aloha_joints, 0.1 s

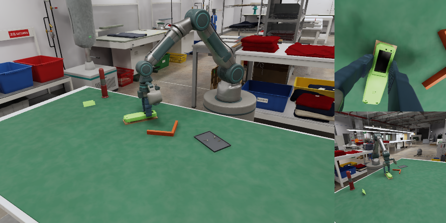R joints 33 33 97 7 50 0, 518 -294 36, 5 7 -100, 61 79 9, 41. Torso joints 14. Base. Camera 1448 383 588, -78 -47 -43, -50 86 -2
[0.583, 0.582, 1.694, 0.121, 0.865, -0.001, 0.46, 0.014, 0.000, 0.000, 0.000]

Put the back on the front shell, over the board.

[0.583, 0.578, 1.703, 0.123, 0.864, -0.002, 0.42, 0.014, 0.000, 0.000, 0.000]
